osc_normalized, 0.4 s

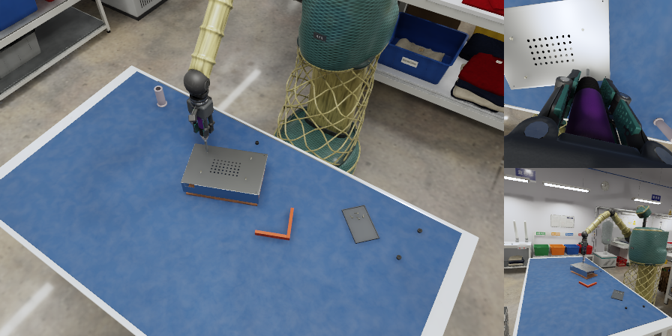R 840 -143 998, 1 0 -100, 0 -100 0, 35. Base. Camera 1575 585 2132, -49 -33 -81, -56 83 -1

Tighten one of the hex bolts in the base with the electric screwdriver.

[-0.003, 0.004, -0.015, 0.000, 0.000, 0.000, 0.56, 0.000, 0.000, 0.000]
